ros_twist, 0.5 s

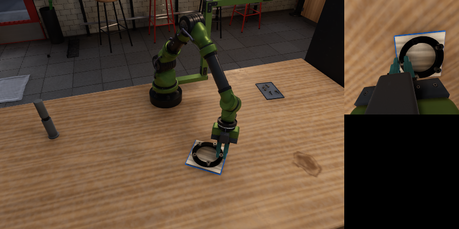R 460 108 37, 19 -13 -97, -53 -85 1, 15. Camera 1023 -227 782, -74 19 -65, 26 96 -2

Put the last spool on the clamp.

twist: {linear: {x: 0.000, y: 0.000, z: -0.002}, angular: {x: 0.00, y: 0.00, z: 0.00}}
gripper: {position: 0.026}
